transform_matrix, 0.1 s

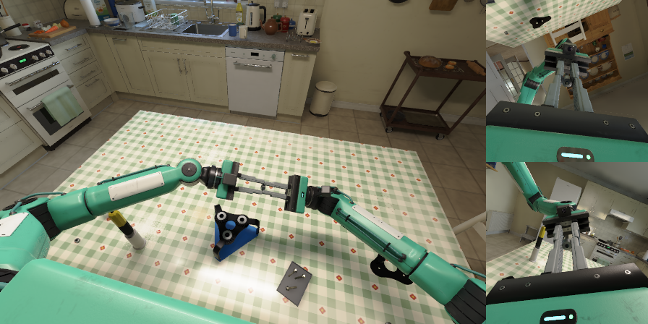R 523 44 284, -18 95 25, 85 2 53, 15. L 519 67 290, 19 -95 -25, 85 3 53, 21. Head 14 46. Camera 134 20 799, 67 17 -72, 24 -97 0
right matrix: -0.497 0.848 -0.184 0.523 -0.310 0.024 0.951 0.044 0.811 0.529 0.250 0.284; gripper: 0.015
left matrix: 0.499 0.847 0.186 0.519 0.310 0.026 -0.950 0.067 -0.809 0.532 -0.250 0.290; gripper: 0.021
head: 0.245 0.803

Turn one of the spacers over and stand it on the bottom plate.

right matrix: -0.497 0.848 -0.185 0.522 -0.310 0.025 0.950 0.045 0.810 0.530 0.251 0.285; gripper: 0.000
left matrix: 0.499 0.846 0.187 0.519 0.311 0.027 -0.950 0.066 -0.809 0.532 -0.250 0.290; gripper: 0.000
